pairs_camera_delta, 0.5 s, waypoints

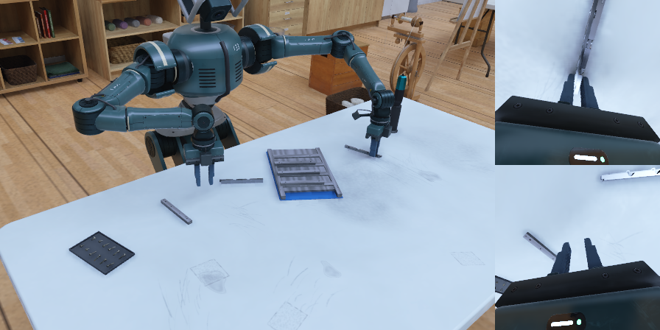R -129 47 1380, -2 86 51, 97 -11 23, 27. L 466 -48 1696, -2 86 51, 56 -41 72, 13. Base. Camera 1575, 3 -86 -50

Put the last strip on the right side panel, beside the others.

R: position x=-73 y=+42 z=-35 rotation rx=+0.3 ry=-20.5 rz=-12.0 | L: position x=+0 y=+0 z=+0 grip=-13 | base forward=+0 left=+0 turn_left=+0.0
